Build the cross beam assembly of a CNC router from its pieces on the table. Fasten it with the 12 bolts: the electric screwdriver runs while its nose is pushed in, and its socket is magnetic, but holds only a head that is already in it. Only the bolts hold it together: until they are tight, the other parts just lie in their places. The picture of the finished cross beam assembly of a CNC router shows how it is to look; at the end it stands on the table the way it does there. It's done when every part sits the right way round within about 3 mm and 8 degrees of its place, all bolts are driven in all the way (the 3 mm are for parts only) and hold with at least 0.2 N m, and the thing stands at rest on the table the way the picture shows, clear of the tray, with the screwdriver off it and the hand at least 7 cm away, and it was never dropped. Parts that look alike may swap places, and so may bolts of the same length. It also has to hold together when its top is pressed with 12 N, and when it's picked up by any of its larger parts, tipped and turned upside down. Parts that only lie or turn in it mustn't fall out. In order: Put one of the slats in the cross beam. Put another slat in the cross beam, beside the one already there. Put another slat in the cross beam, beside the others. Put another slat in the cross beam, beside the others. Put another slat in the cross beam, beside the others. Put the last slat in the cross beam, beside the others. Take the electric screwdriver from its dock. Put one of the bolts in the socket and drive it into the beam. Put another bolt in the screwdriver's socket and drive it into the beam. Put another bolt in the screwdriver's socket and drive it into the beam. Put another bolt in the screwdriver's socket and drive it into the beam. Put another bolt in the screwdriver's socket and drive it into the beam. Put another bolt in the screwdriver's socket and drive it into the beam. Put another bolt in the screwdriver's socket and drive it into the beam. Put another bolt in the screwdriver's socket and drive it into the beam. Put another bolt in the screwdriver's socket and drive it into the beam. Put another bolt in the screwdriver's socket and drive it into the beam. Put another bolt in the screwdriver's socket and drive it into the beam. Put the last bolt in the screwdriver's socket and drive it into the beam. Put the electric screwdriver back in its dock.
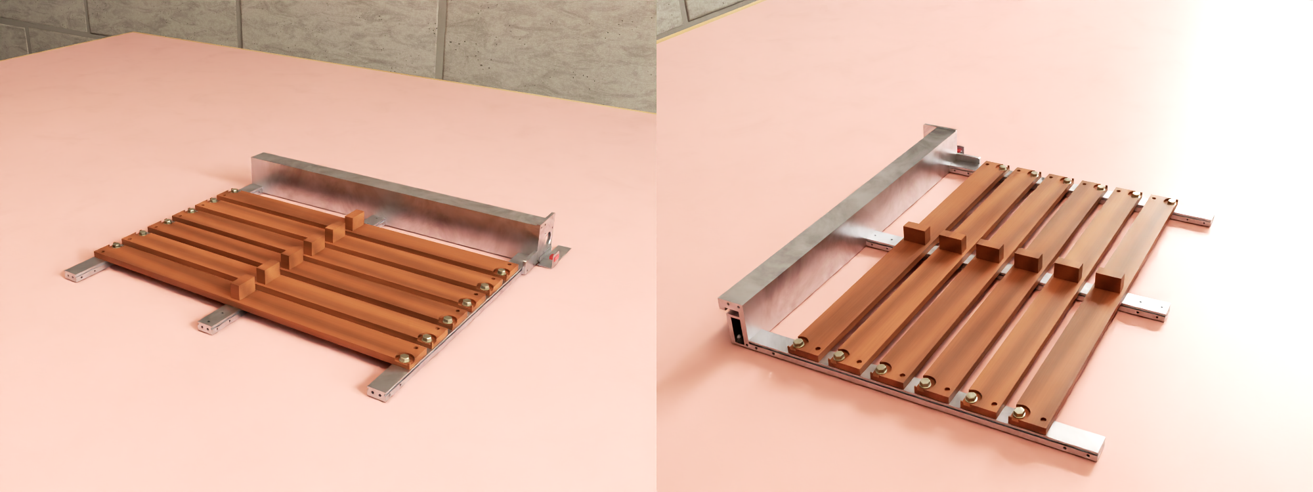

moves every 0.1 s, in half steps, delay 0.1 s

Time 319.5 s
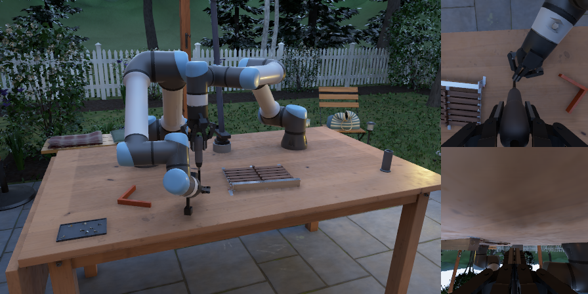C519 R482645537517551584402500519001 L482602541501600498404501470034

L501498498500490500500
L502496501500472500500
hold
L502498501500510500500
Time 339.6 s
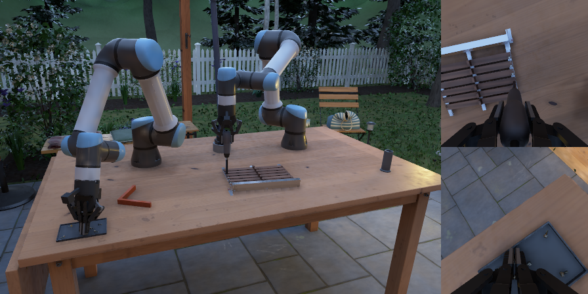C519 R395651476496594465404506527002 L509612594501600498400501500034

hold
hold
L500510500
hold
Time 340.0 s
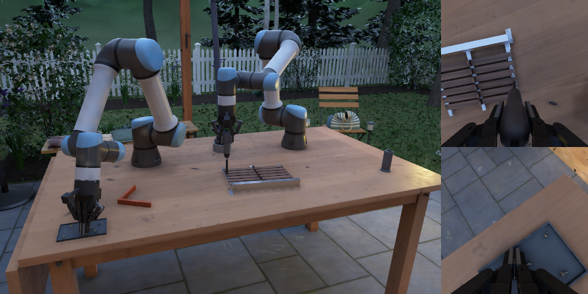C519 R395651476496594465404506527001 L509612594501600498400501500034

L500510500
hold
L500510500
R500502500
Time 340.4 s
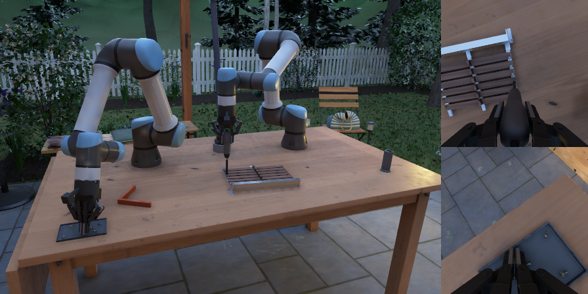C519 R395651475496594465404506527001 L509613594501600498400501500034

R500498500 L500510500
R500488500
R500478500
R499474502
